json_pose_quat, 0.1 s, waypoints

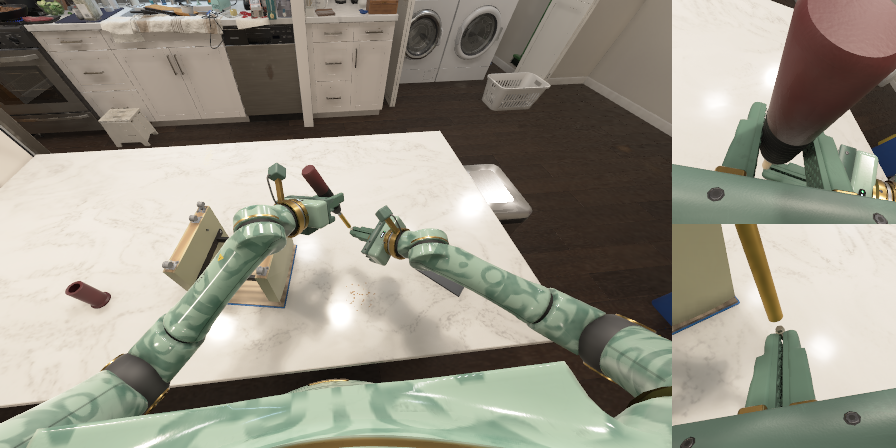R 478 -100 164, 65 56 -52, 74 -61 27, 2. L 494 -39 284, 68 -62 -39, -50 -78 36, 29. Base. Camera 117 -8 680, 60 -6 -79, -11 -99 0
{"right": {"position": [0.478, -0.100, 0.164], "rotation": [0.094, -0.759, -0.432, -0.479], "gripper": 0.002}, "left": {"position": [0.494, -0.039, 0.284], "rotation": [0.298, 0.823, -0.139, 0.463], "gripper": 0.029}, "base": [0.000, 0.000, 0.000]}

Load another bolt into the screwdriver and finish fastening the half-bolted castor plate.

{"right": {"position": [0.478, -0.097, 0.172], "rotation": [0.093, -0.760, -0.430, -0.478], "gripper": 0.000}, "left": {"position": [0.495, -0.039, 0.285], "rotation": [0.298, 0.823, -0.138, 0.463], "gripper": 0.000}, "base": [0.000, -0.001, 0.000]}
